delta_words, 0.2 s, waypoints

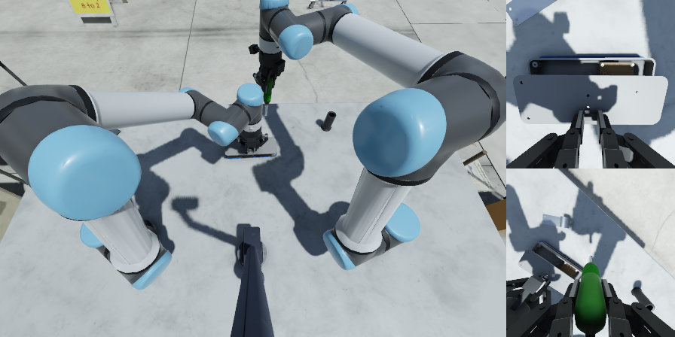R 56 594 660, 0 100 0, 75 0 66, 31. L -8 756 489, 0 100 0, 100 0 6, 18. Camera 845, 0 89 46, 100 0 0

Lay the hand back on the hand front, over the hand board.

R up 1 close 10 L right 1 down 13 away 14 tipaway 0 close 9
